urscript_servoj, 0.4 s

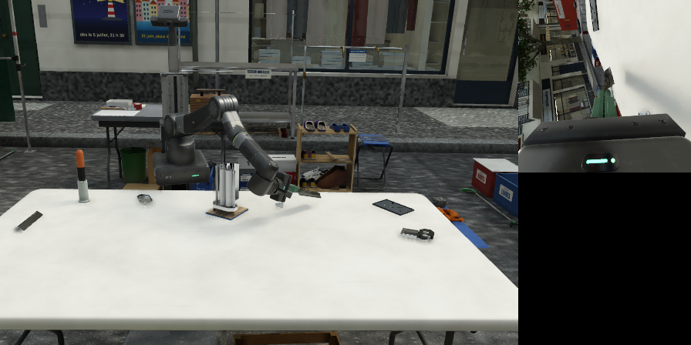R joints -21 76 35 69 91 -21, 621 410 865, -47 82 -32, 12 -30 -95, 0. Torso joints 445. Base. Camera 2321 -213 1518, -92 25 -31, 26 97 2
servoj([-0.3615, 1.3348, 0.6131, 1.2073, 1.5841, -0.3705])
rq_move(255)
set_torso([0.445])
set_base([0.000, 0.000, 0.0000])

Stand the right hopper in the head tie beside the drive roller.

servoj([-0.3577, 1.2068, 0.7690, 1.1624, 1.4210, -0.1908])
set_base([0.000, 0.000, 0.0002])
